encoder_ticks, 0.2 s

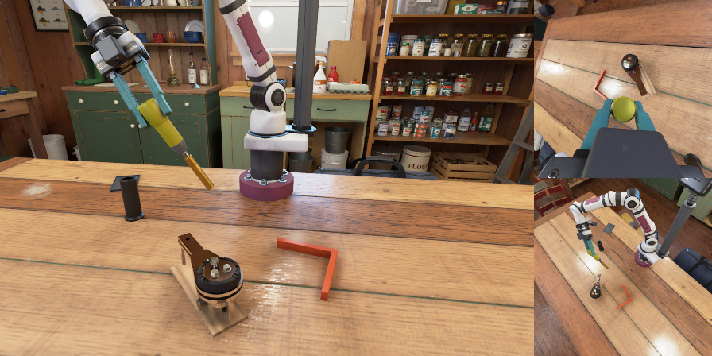R joints 44 22 87 3 103 -92, 359 -158 296, 26 54 -80, 21 -84 -50, 34. Camera 861 99 395, -92 -10 -38, -12 99 1
2554,2303,3042,2086,3218,999,34

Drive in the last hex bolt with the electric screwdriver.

2500,2325,2994,2070,3233,915,24
